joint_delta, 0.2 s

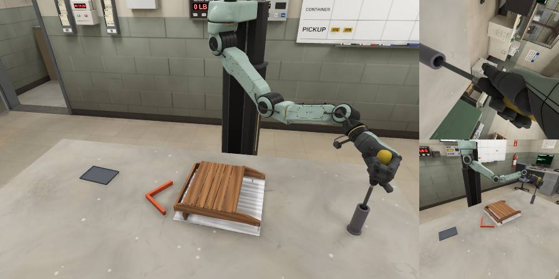R joints -77 53 57 -32 -46 -50, 411 823 254, 91 21 -35, -26 96 -11, 0, tips 80 115 95, 28 41 85, 7 39 84, -15 35 74. Torso joints 548. Base. Camera 1147 823 768, -64 -56 -53, -65 76 -1

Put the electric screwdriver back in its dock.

R500487470479536532500t499499501i500500496m501502495r500503495 B500500500
